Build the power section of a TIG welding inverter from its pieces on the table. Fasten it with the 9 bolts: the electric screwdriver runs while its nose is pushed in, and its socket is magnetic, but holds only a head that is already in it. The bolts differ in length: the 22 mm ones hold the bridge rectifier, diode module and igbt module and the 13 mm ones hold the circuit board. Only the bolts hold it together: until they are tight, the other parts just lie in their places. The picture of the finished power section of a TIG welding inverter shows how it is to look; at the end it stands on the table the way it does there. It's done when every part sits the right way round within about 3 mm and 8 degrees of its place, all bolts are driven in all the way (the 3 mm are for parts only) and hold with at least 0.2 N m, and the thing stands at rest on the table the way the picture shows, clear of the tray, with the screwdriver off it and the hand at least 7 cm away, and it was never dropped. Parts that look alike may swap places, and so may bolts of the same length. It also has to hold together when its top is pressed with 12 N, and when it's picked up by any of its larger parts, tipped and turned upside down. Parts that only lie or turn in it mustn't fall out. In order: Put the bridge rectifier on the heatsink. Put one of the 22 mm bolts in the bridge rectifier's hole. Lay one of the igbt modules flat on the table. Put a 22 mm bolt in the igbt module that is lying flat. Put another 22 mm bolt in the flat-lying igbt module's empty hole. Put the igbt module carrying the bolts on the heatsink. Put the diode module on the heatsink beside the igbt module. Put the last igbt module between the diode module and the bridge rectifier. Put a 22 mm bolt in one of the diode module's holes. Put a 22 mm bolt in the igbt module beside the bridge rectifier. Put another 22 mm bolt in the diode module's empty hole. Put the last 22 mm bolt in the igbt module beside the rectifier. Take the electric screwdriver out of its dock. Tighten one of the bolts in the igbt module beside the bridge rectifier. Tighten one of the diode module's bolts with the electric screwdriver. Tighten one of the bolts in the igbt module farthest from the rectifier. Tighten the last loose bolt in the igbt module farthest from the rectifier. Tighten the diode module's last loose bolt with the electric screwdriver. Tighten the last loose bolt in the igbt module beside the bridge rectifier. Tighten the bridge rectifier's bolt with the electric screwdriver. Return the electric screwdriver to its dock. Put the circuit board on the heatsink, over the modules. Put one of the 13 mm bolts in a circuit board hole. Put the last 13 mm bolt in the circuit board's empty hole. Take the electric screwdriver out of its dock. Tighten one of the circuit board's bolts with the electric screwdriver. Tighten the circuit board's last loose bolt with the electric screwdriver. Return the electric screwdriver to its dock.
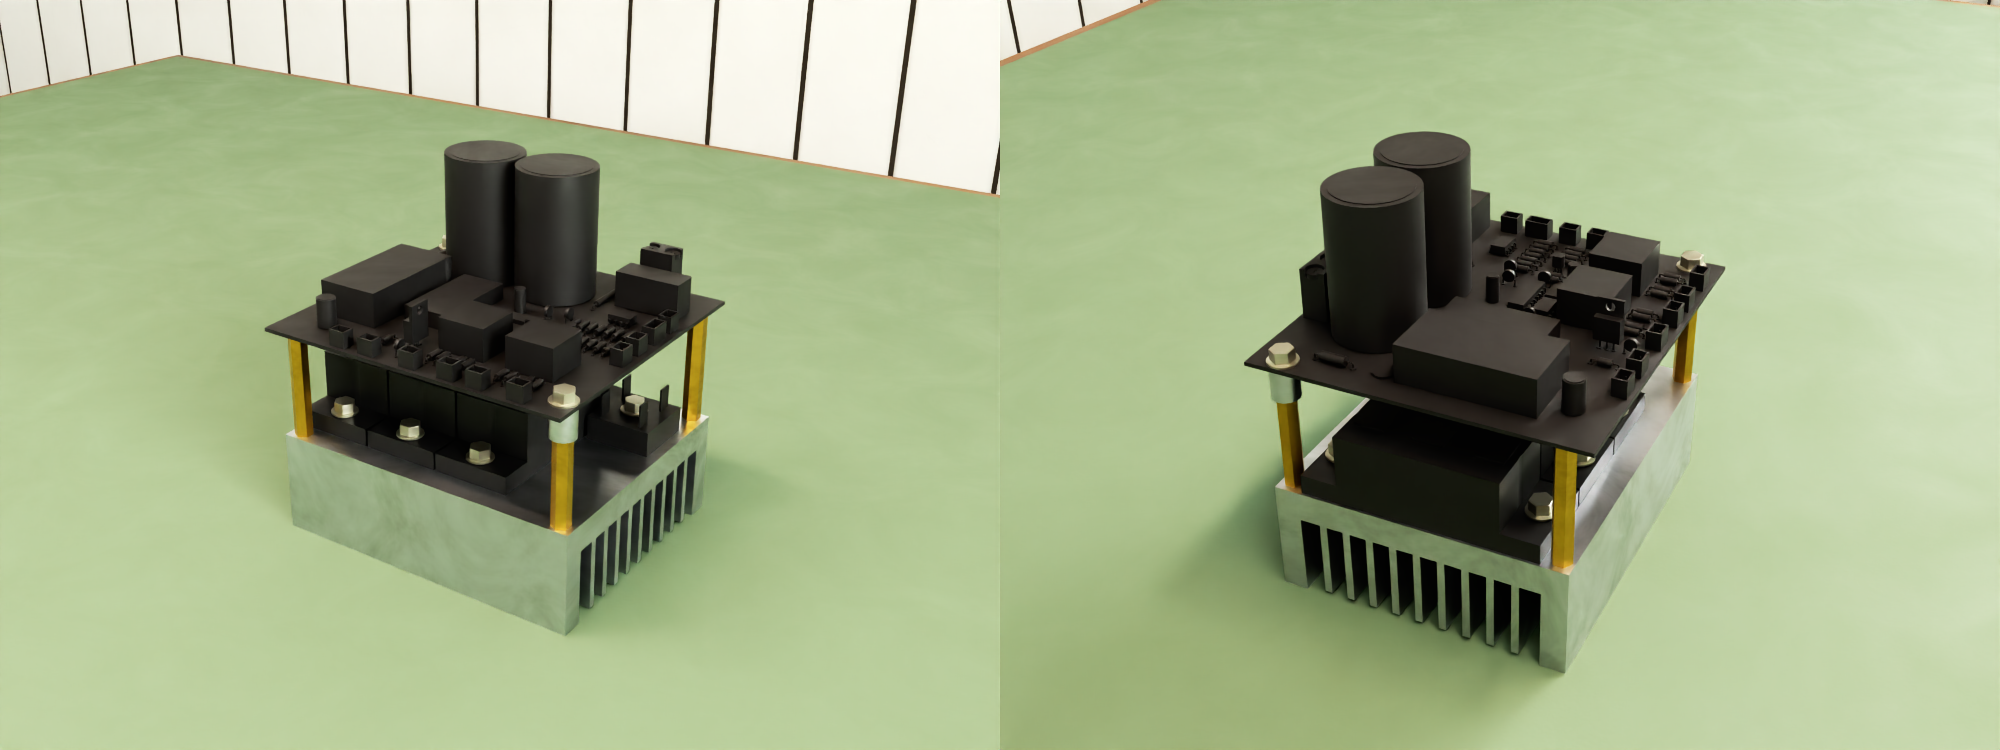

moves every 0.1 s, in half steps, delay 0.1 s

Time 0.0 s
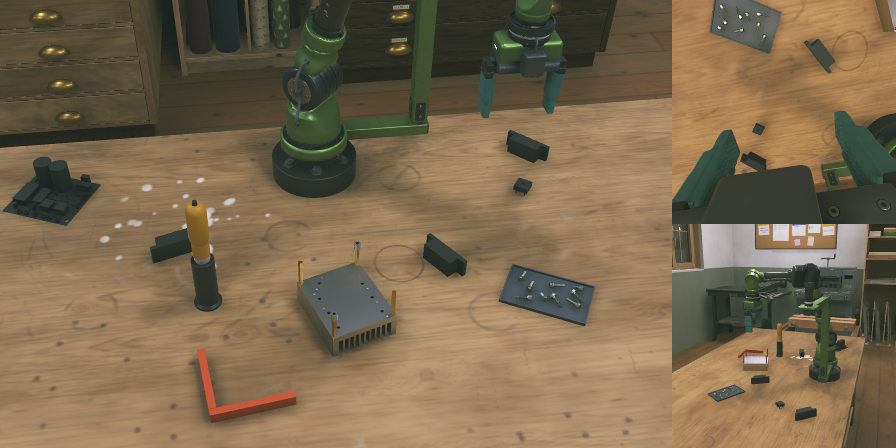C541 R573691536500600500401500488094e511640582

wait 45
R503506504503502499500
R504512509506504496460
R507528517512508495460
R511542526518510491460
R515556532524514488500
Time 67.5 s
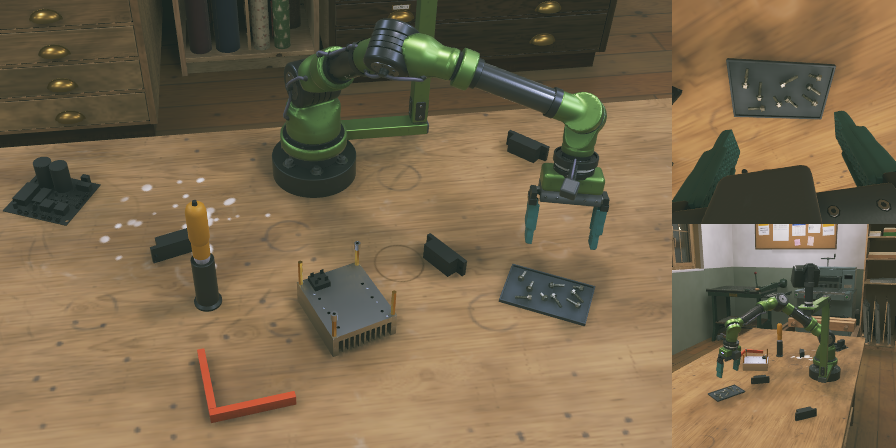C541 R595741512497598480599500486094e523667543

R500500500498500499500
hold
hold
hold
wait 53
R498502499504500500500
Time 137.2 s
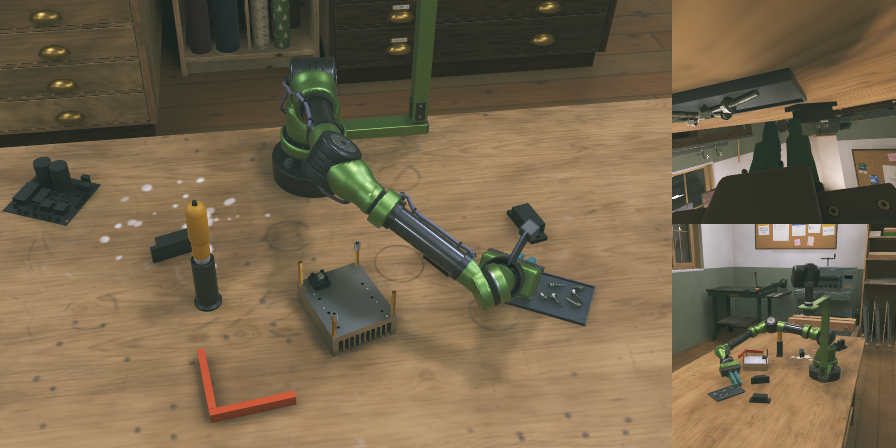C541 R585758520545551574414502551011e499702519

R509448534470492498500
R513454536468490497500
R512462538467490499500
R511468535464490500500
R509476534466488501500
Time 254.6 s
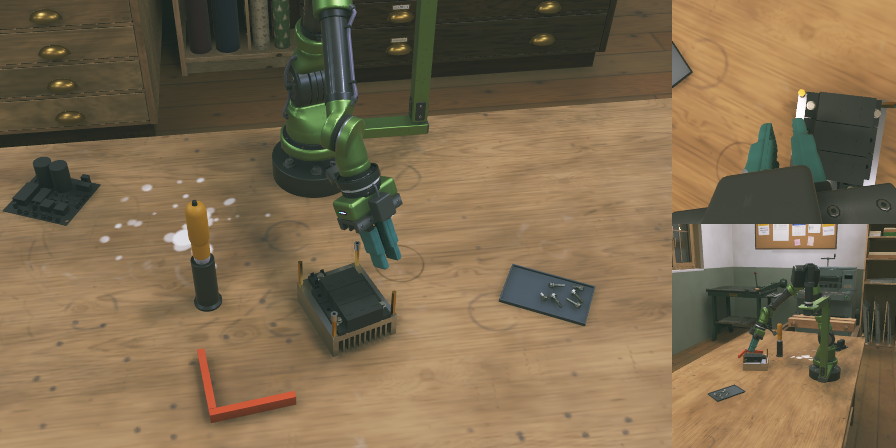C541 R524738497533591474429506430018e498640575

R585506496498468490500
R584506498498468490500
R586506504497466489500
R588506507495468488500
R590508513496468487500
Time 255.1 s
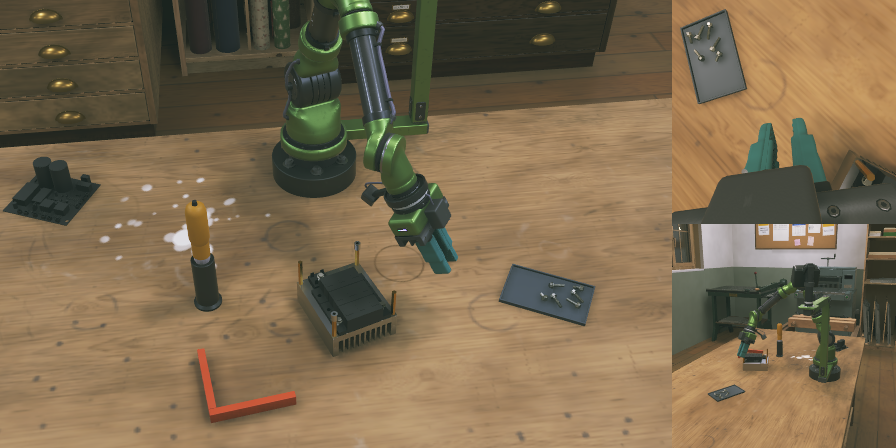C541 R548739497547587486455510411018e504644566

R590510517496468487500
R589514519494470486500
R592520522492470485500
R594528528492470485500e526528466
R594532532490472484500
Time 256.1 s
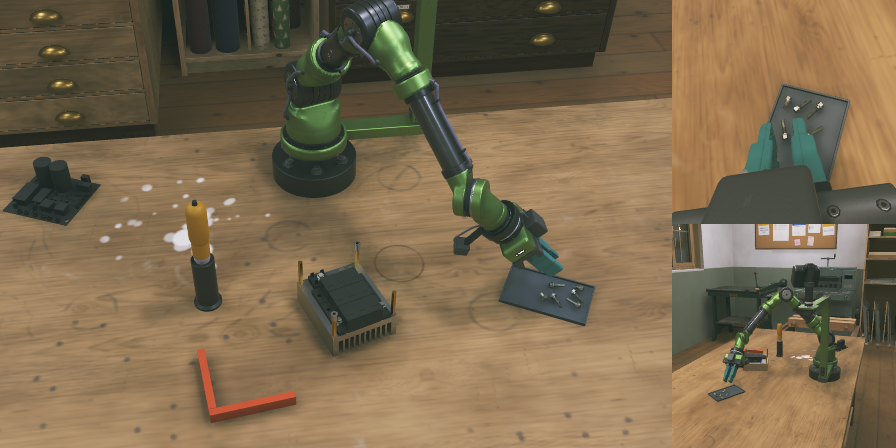C541 R595753511570571508509502400018e515659547

R509522505
R501512503
hold
hold
hold
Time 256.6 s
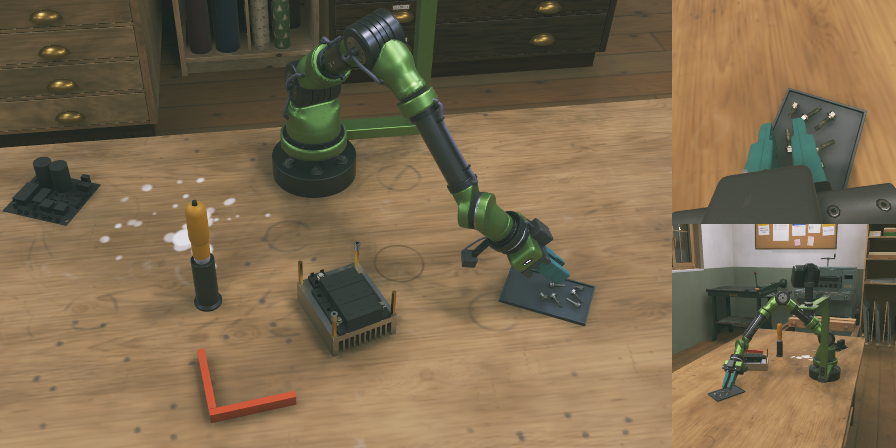C541 R598759512572569509511501401018e516663543

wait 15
R500502500
R500504500
R500508500
R501514498
R499520497498502499500
R499520497e504510493
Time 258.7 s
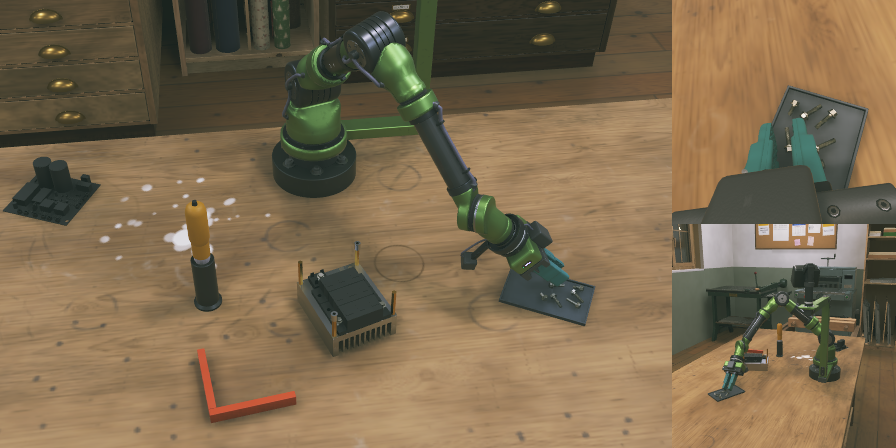C541 R598761512572569509511501401018e516664542

R500518500
R502512501
R500506500
R500502500
hold
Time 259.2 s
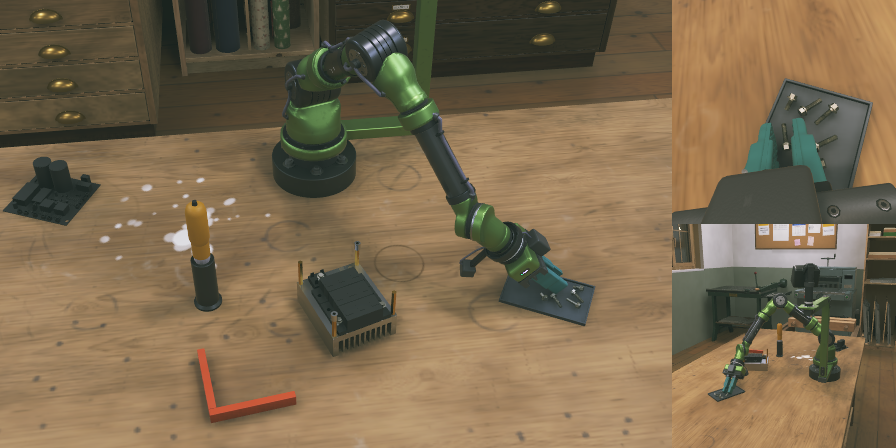C541 R598764512572569508511500401018e517667540

R500500500500500500482
hold
hold
hold
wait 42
R500494500
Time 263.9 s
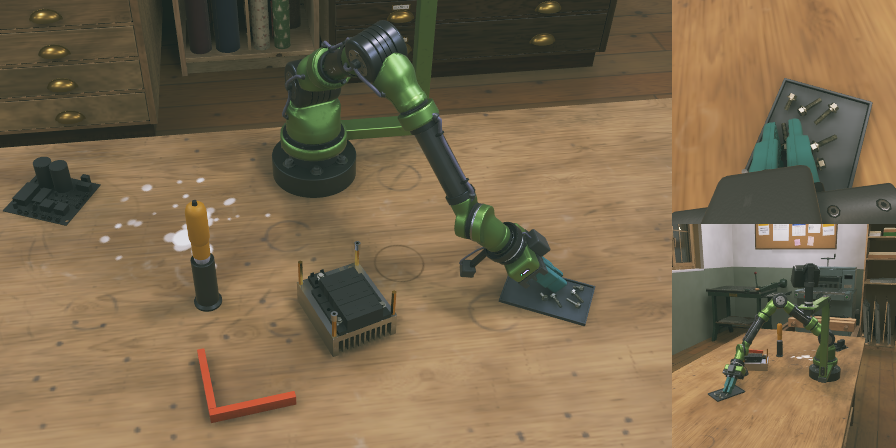C541 R598764512572569508511500401011e517667540

R498486499
R492480498498500504500
R483478498497498510500
R466478496494496517500
R453480491490496524500
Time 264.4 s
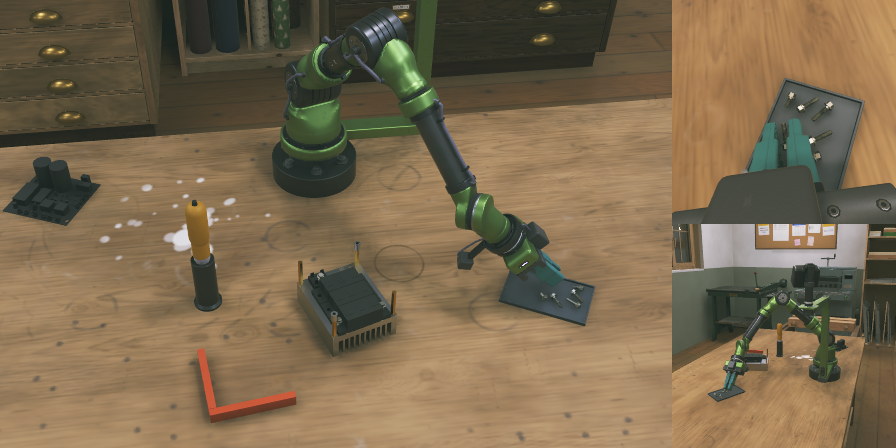C541 R595760511569572507512499401011e517663543

R445484490490498529500
R438490489488496532500
R434492489487496534500
R432494488489496535500
R432494488489494535500
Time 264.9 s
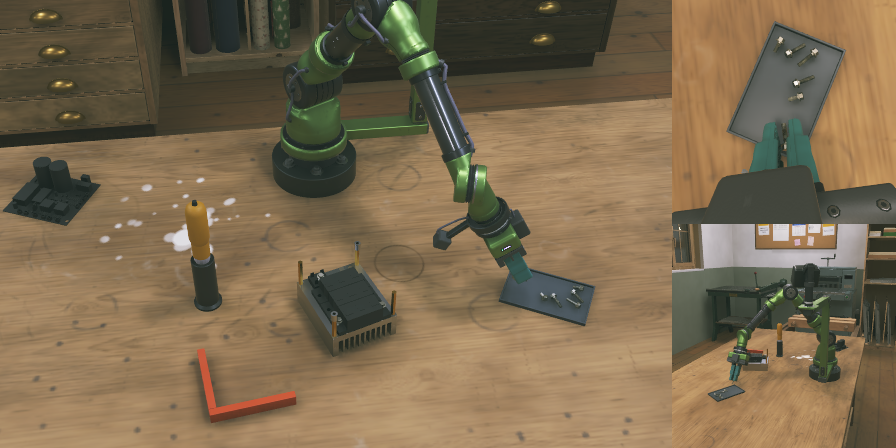C541 R579756508546589500516491402011e519654555

R432494488490494533500
R432492488490494533500
R432490488489494535500
R432488488489494535500
R431488489491494536500e518496527
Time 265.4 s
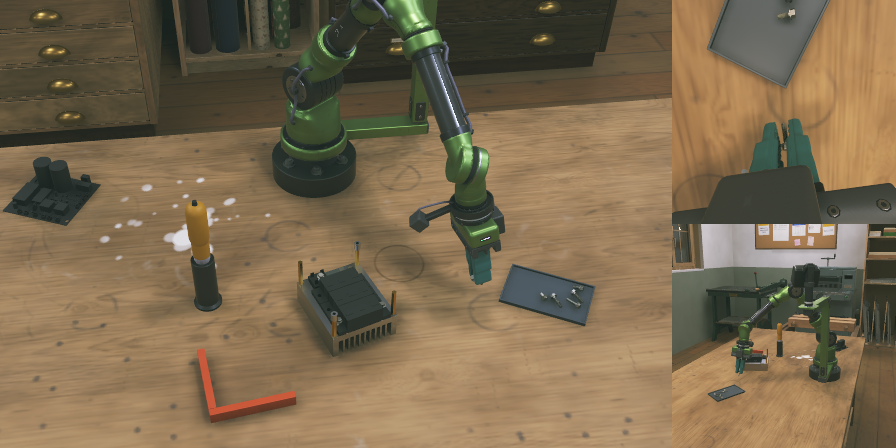C541 R560754505516598491525488404011e521650563

R429488489492494534500
R431488489492494534500
R432488488492496534500
R432486488492496534500
R432486488493494535500
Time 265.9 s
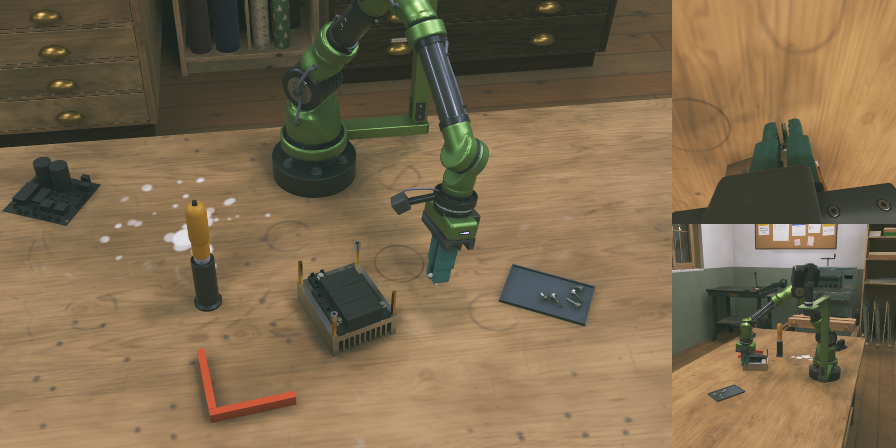C541 R541750501485597483534489407011e525649569

R432484488493494535500
R433484486493494535500
R437486488493496535500e506504496
R445494490495496531500
R455502491497496523500
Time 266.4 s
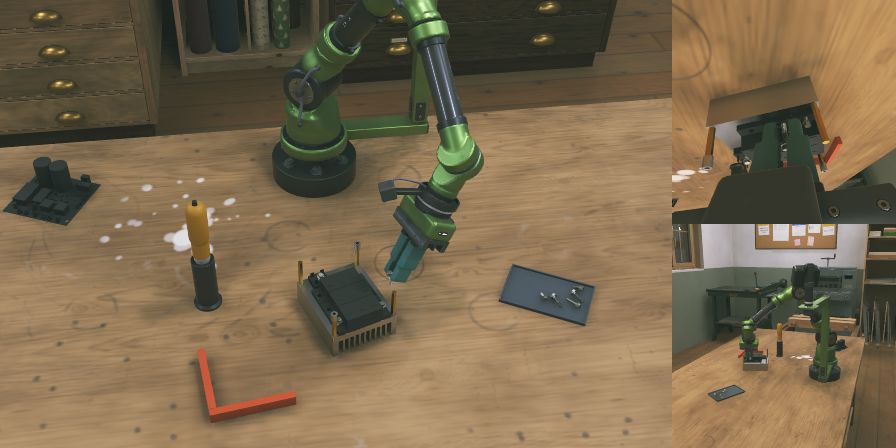C541 R523746498456587476541495409011e527650571

R470512493499498515500
R483516498498500508500
R491516500498500504500
R498512499
hold
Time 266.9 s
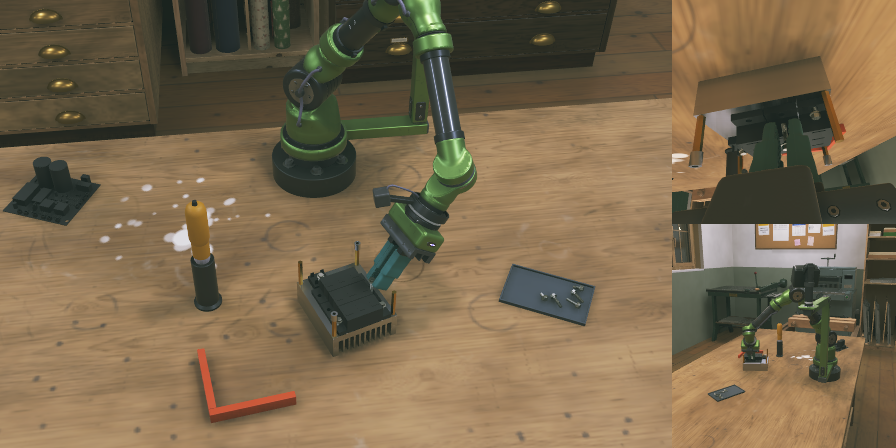C541 R517750497448581474543498410011e531653569

R500502500
hold
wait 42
R502502501
R504504502501500498500
R504508502
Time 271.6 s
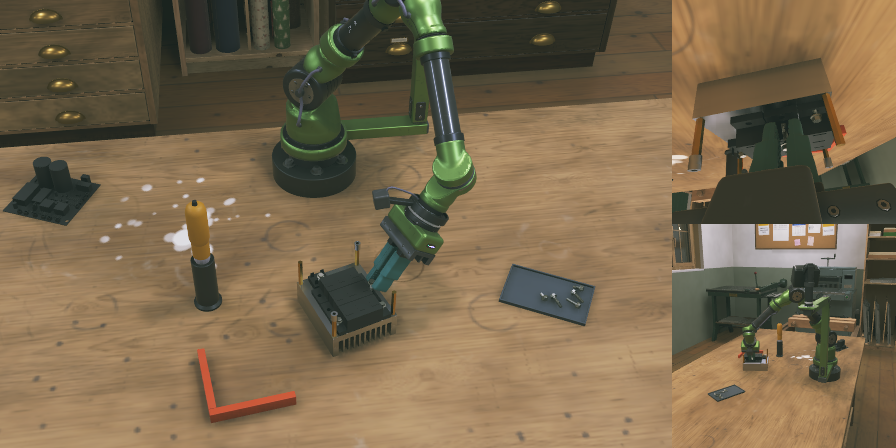C541 R517750497448581474543498410011e531653569

R502510501
R502512501
R500512500500498500500
R500510500
R499508502
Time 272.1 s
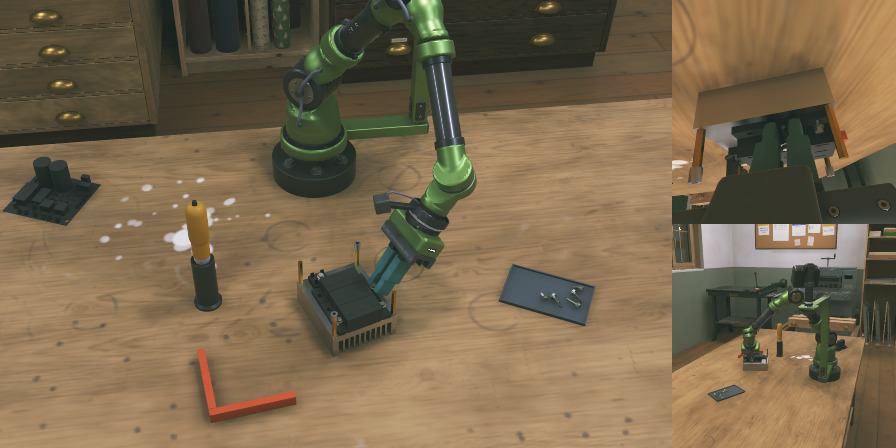C541 R518753497449582474543498410011e532654568

R500506500
R500504500
hold
hold
hold
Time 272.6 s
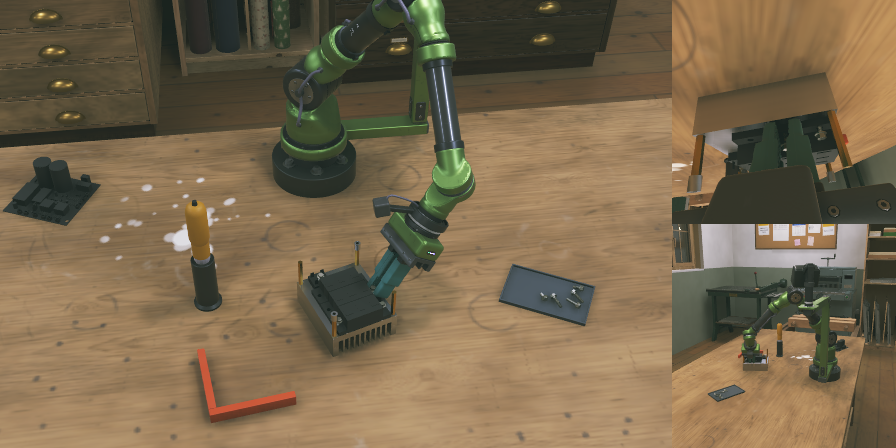C541 R518754497449582474543498410011e533655568

R500500500500500500515
R500500500500500500505
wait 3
R500496500
R502492501
R504486502
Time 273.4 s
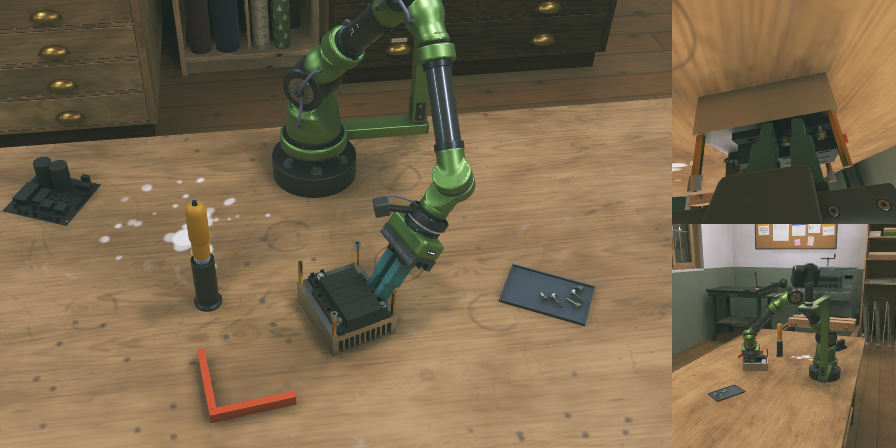C541 R518754497449582474543498410016e532655568

R505478503
R507470504
R511464505e479482510
R511468505
R507478504e481488502
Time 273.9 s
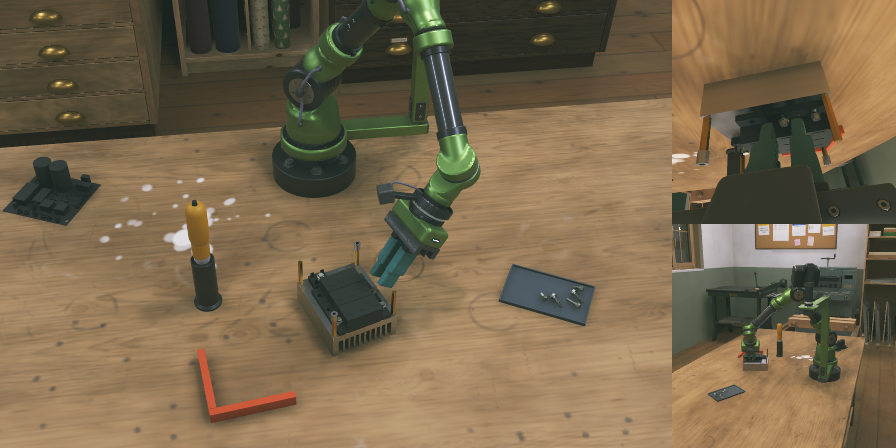C541 R520747498449582474544498410016e529651570

R504488502
hold
hold
hold
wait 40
R506502501499502497500
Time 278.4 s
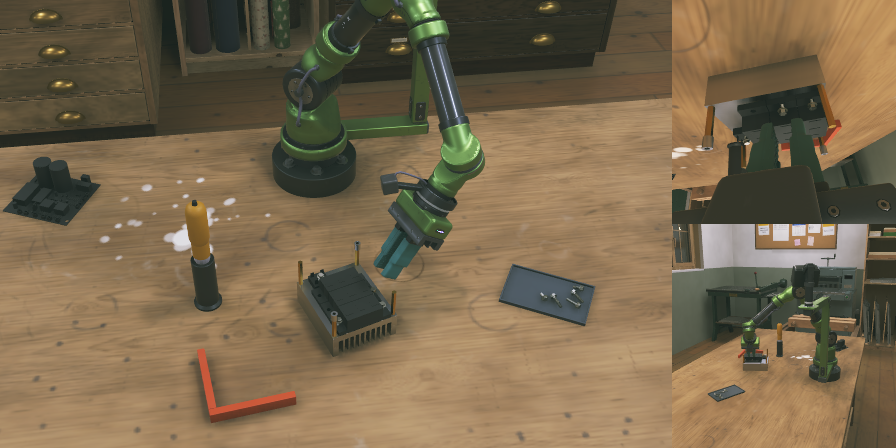C541 R521744499449582474543498410016e526650571

R518504500498506495540
R536506500497510489540
R555508501494516486540
R571510503494520481540
R580510503493522478540
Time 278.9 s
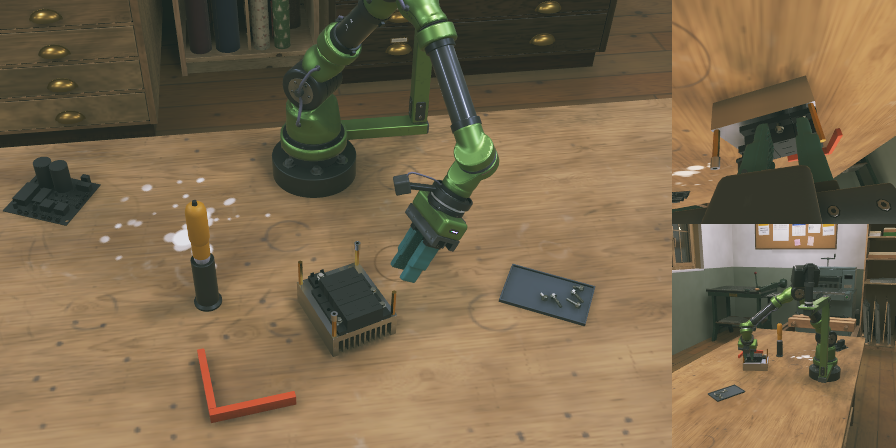C541 R530746499454585476534492406033e528651570

R584510503492524476531
R586508504492526476500
R585510501492528476500
R586510499495528475500
R587512497497526476500
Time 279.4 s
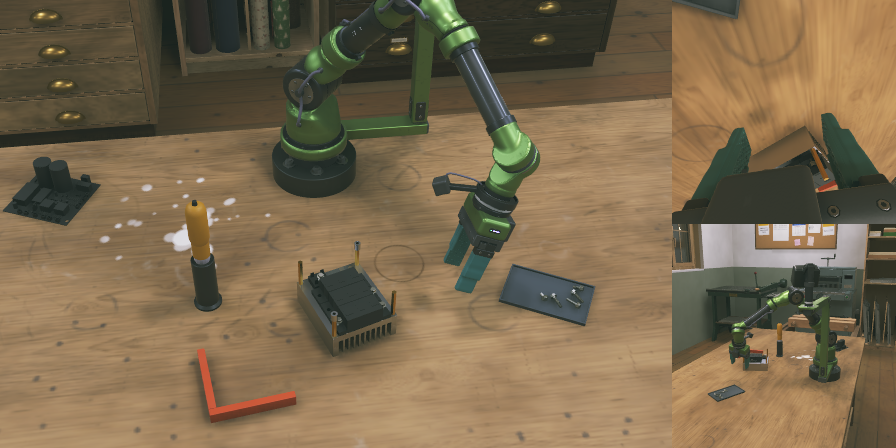C541 R553749500468592479507480402071e534655568

R587514497497526476500
R589512498497528476500
R588508500498528477500e530532493
R583510500498526479500
R579514500499524479500
